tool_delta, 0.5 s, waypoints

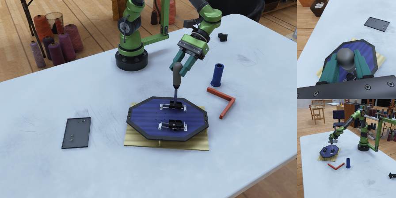R 99 531 719, -56 59 -58, -72 0 70, 34. Camera 768, -1 68 73, 100 1 0

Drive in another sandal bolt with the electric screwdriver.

R501497503500500500490
